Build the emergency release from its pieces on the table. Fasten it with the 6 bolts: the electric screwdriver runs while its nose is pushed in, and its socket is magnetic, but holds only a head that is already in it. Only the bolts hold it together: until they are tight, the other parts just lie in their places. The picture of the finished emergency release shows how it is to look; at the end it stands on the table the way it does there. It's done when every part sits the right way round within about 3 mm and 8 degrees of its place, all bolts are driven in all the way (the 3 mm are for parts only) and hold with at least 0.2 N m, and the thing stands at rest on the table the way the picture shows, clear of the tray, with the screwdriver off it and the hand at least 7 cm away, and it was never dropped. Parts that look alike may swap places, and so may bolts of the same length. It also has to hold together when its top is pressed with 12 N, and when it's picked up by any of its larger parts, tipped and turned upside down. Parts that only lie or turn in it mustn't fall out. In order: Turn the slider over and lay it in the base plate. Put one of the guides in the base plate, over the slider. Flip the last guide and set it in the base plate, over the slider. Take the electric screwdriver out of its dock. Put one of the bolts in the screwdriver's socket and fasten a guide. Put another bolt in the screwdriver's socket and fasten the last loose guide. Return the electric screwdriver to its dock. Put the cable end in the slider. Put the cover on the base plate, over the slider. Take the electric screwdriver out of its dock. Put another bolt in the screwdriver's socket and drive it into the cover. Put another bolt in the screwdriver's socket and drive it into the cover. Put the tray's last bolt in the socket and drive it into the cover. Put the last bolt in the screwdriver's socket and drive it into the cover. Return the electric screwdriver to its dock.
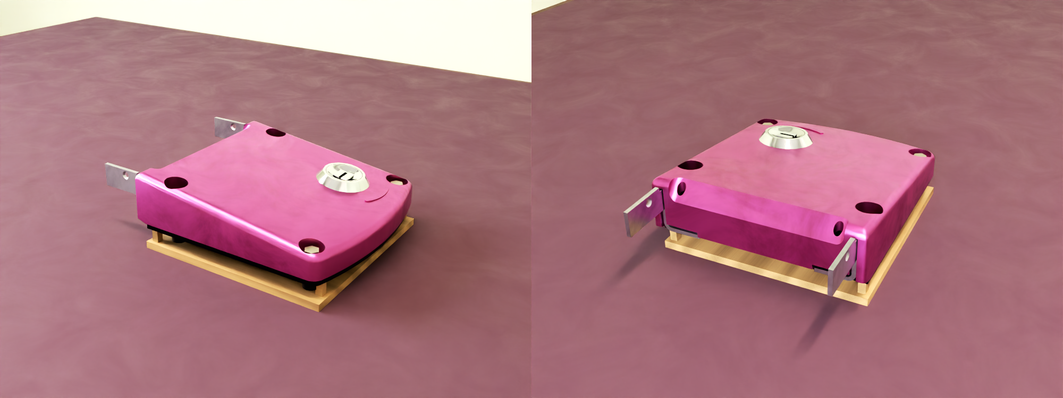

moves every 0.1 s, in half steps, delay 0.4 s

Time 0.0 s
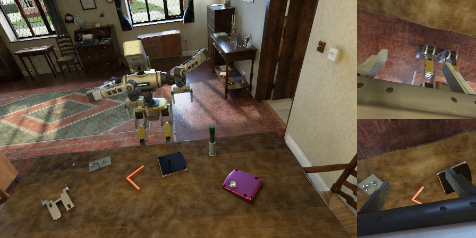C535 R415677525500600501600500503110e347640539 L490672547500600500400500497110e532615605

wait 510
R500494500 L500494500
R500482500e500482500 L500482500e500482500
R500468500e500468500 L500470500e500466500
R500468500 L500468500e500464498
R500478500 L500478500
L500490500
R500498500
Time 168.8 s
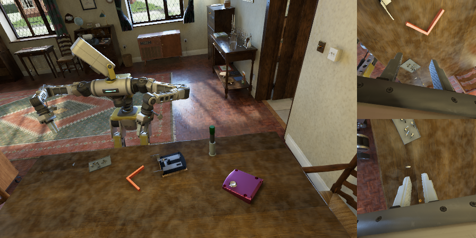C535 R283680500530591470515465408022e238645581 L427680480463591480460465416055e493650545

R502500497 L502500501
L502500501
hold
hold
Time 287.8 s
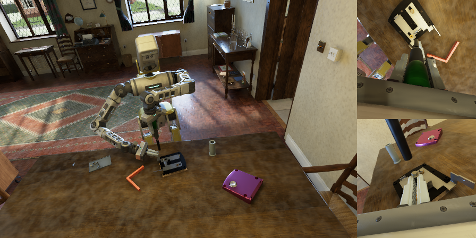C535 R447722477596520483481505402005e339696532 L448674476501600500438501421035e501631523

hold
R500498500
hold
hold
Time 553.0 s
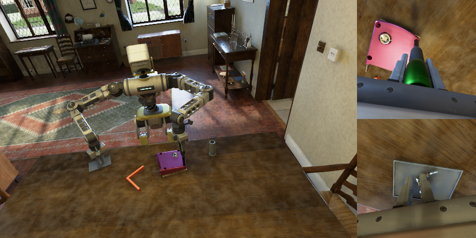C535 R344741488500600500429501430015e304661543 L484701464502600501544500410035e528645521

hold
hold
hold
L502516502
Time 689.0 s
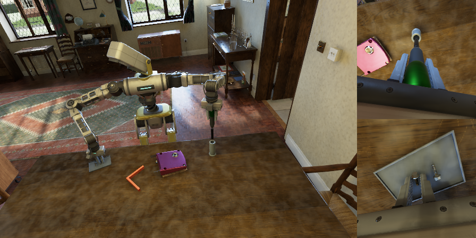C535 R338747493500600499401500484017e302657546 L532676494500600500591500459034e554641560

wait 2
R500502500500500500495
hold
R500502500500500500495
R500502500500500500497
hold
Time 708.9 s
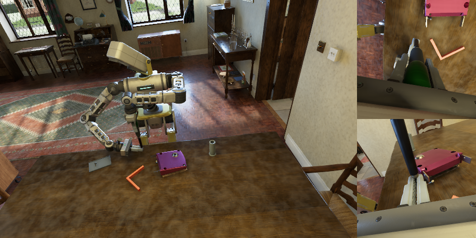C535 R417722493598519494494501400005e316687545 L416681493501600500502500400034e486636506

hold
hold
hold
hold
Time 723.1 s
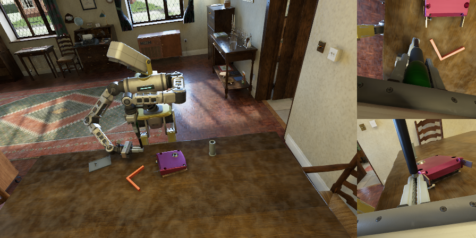C535 R418723493600506494494500400005e320693547 L416682493501600500502500400034e486636506

R500496500
R500496500
R500494500
R501492502
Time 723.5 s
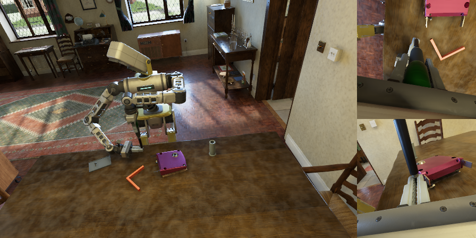C535 R418723493600507494494501400005e319692547 L416682493501600500502500400034e486636506

R501492502
R501490502
hold
hold
hold
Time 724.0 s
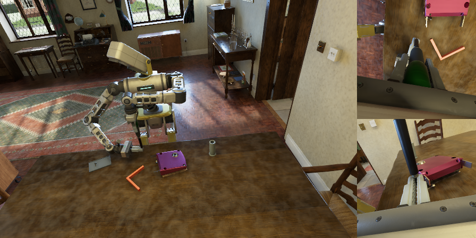C535 R418722493600507494494501400005e319692547 L416682493501600500502500400034e486636506

hold
hold
hold
hold
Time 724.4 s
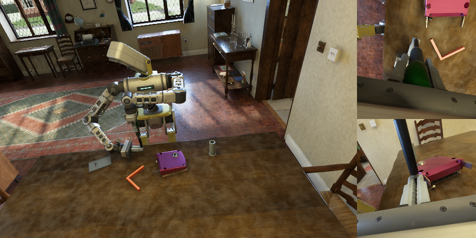C535 R418722493600507494494500400005e319691547 L416681493501600501502501400034e486636506

hold
hold
hold
hold
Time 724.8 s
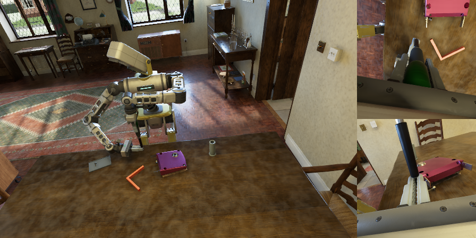C535 R418721493600507494494500400005e319692547 L416682493501600501502501400034e486636506

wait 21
R501500502500500500514
R501500502500500500512
R500502500
hold
hold
hold
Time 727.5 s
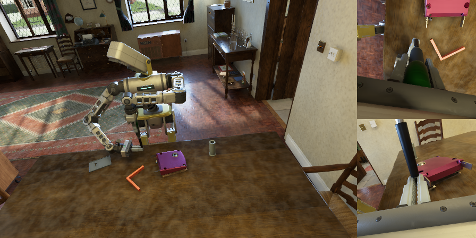C535 R418722494600507494494501400018e319692547 L416682493501600500502500400034e486636506

hold
hold
hold
hold
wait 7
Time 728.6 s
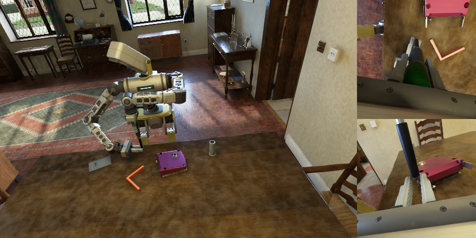C535 R418722493600507494494501400017e319692547 L416682493501600500502500400034e486636506

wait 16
R489498502 L502490499
R473496502500500500504 L506480495
R456498504497500503500 L524484476
R443500504492498507497 L546498452
R443502501485494513500 L564506437
R453506498480492520500 L573504435
R459506496476490524500 L576504432
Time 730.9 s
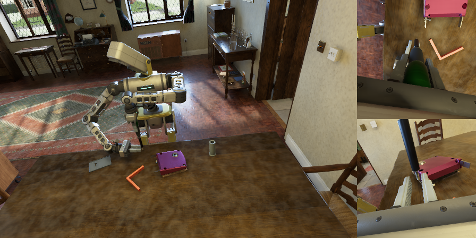C535 R414721494600507494494500400021e318691548 L417680492501600500502500400034e487635506

R458508497473490523500 L575506428
R458508497471490525500 L575506428
R459508496471490525500 L575504430
R459508496474490525500 L571506436
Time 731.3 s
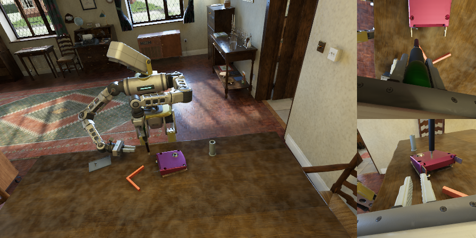C535 R403722494598518497499488401018e312684550 L431681479501600500502500400034e495636507

R458510494474490525500 L565512444
R456508495474490525500 L544520462
R456508495476488524500 L518528484
R456508495477486522500 L503522500
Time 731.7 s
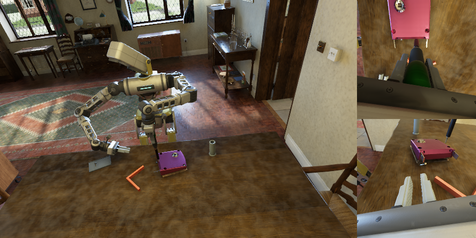C535 R394724493594535499510468406018e308677550 L448683463501600500502500400034e502637508

R459508496478484524500 L500508503
R459506496478482524500
R458506494478482524500
R456506495478480524500
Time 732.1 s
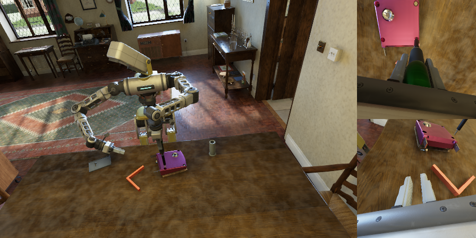C535 R383726492585553498527453416018e304669551 L455688457501600500502500400034e505640509

R458506497481478524500
R456508498481478524500
R456508498481478524500
R456506498481478524500
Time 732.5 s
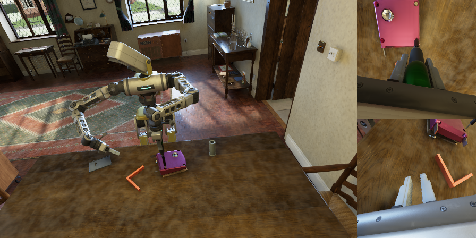C535 R375727491576565499545447427018e303665551 L456688457501600500502500400034e505640509

R455504497484478524500
R456504495484478524500
R458506494486476523500
R456506495488474523500
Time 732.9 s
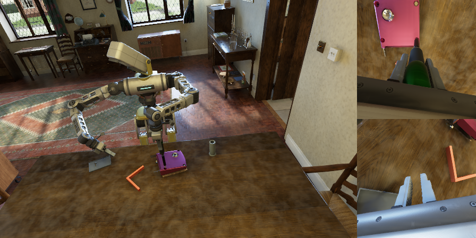C535 R366729490563578500565448444018e302661551 L455688457501600500502500400034e505640509

R456504495488474523500
R455504497490474525500
R456504498491472523500
R455502497494472524500
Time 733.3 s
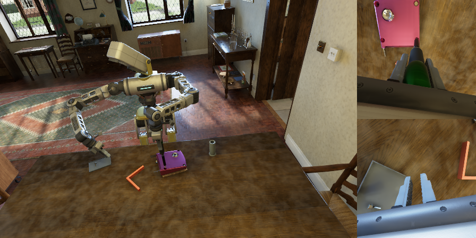C535 R355730489546589501583457465018e301659551 L455688457501600500502500400034e505640509

R455502497494472524500
R456504498494470524500
R455504497494470524500
R455504497494472524500
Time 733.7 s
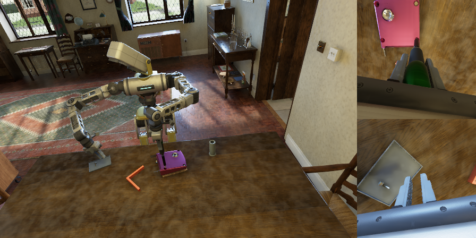C535 R347731488532595502594469484018e301658551 L455688457501600500502500400034e505640509

R454504495494472524500
R461516497496476520500
R473530497496484514500
R487538498498492507500
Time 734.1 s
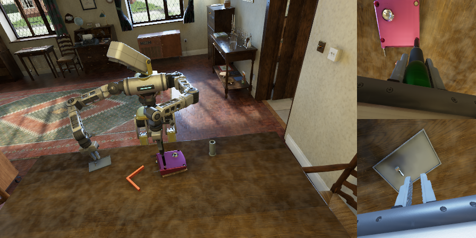C535 R337731488514599503599486506018e301658550 L455688457501600500502500400034e505640509

R496536498
R500524500
R500510500
hold
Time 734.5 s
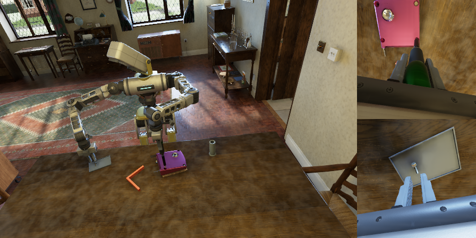C535 R330736487501600501598499522018e301659550 L455688457501600500502500400034e505640509

hold
hold
E504500
E524502
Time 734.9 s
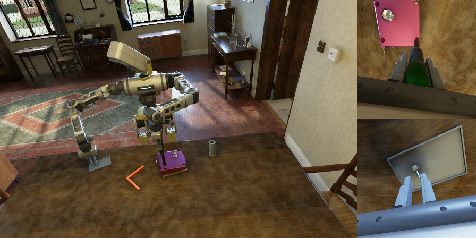C535 R329740487501600501598499522018e302661549 L455688457501600500502500400034e505640509

E556506
E591509
E618512
E632513
E629513
E611511
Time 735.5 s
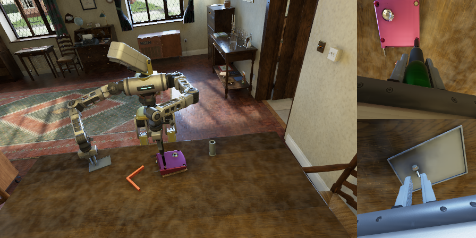C535 R329740487501600501598499522018e302661549 L455688457501600500502500400034e505640509

E579508
hold
hold
hold
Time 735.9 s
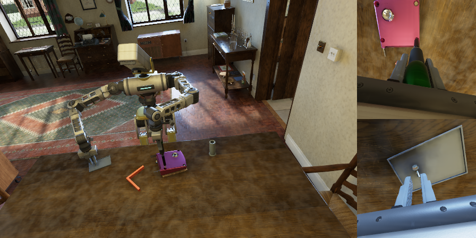C535 R329740487501600501598499522018e302661549 L455688457501600500502500400034e505640509

hold
hold
hold
hold
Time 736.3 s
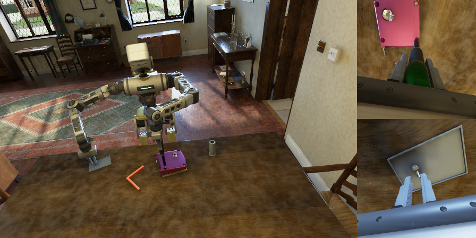C535 R329740487501600501598499522018e302661549 L455688457501600500502500400034e505640509

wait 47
L498502500
L496512497
L494522497
L496530499
L498530500
L500522500
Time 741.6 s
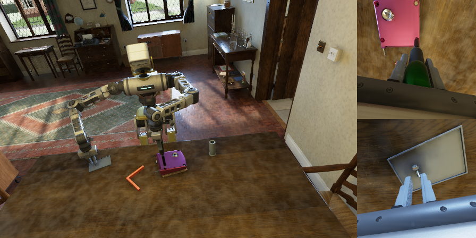C535 R329740487501600501598499522018e302661549 L455689457501600500502500400034e505640509

L500512500
L502506500
L502506500
L500506500
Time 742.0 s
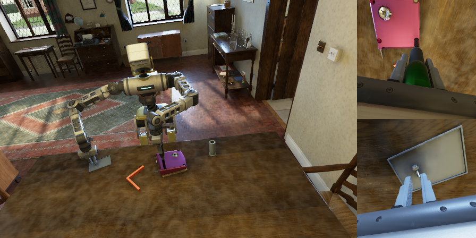C535 R329740487501600501598499522018e302661549 L455695456501600500502500400034e504643509

L500504500
L500504500
L498506500
L498510500
